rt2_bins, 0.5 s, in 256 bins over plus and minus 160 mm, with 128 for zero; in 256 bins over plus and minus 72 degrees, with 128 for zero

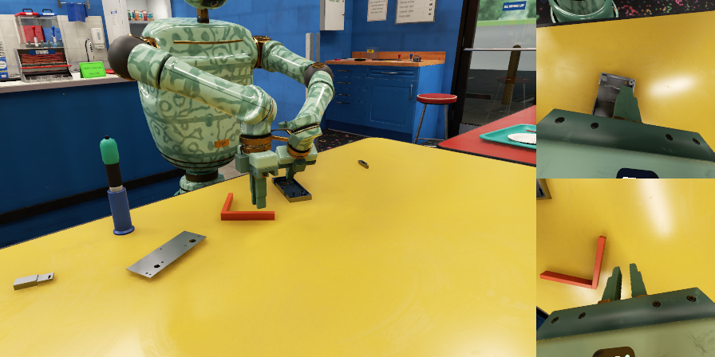R 605 -206 75, 0 0 -100, 97 -26 0, 16. L 438 51 28, -53 25 -81, 42 91 0, 0. Base. Camera 1205 -682 411, -72 61 -35, 65 76 -3

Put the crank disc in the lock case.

0 128 128 128 128 128 128 219 126 128 141 128 128 128 255 128 128 128
